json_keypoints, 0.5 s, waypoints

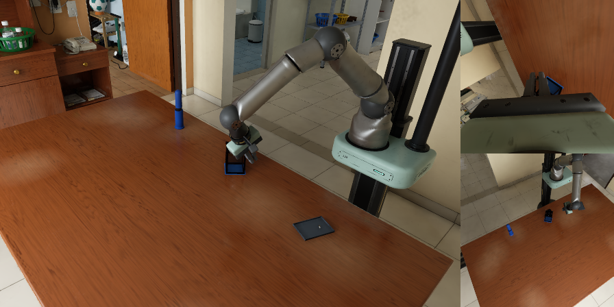R 467 -207 141, -49 1 -87, 85 -19 -49, 6. Base. Camera 1306 523 848, -60 -60 -53, -73 69 4
{"arm": {"points": [526.8, -208.2, 245.1, 456.4, -204.2, 147.1, 478.5, -209.2, 134.5]}, "base": [0.0, 0.0, 0.000]}

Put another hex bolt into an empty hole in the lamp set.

{"arm": {"points": [513.8, -288.4, 268.6, 463.9, -294.7, 159.2, 478.3, -308.0, 155.2]}}
